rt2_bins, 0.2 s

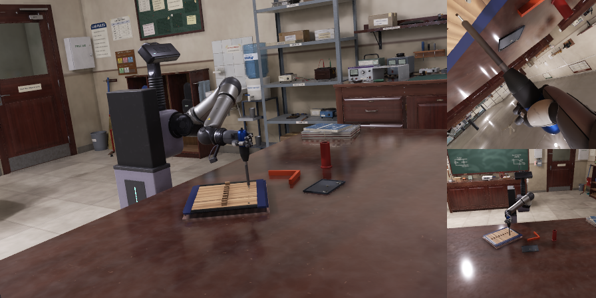R -189 -647 200, -59 -80 -5, 81 -59 -1, 0, tips 12 50 97, 18 40 99, 4 30 99, -9 39 96. Base. Camera -1496 -1586 526, 76 61 -20, 60 -79 -11

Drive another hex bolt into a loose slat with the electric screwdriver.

0 128 128 127 128 128 128 255 128 128 128 128 128 128 128 128 128 128 128 128 128 128 128
